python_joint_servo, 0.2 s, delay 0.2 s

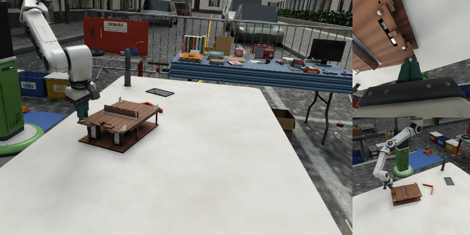R joints 83 76 -120 41 -69 75 -20, 617 -464 873, -11 26 -96, -43 -88 -19, 6. Torso joints 549. Base. Camera 1058 -1394 1266, -10 93 -36, 99 13 7
arm.servo_j([1.451, 1.318, -2.092, 0.719, -1.211, 1.304, -0.350])
arm.gripper.move(0.006)
torso.move(0.549)
base.move(0.000, 0.000, 0.000)

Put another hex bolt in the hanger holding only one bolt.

arm.servo_j([1.438, 1.298, -2.094, 0.684, -1.210, 1.297, -0.367])
arm.gripper.move(0.000)
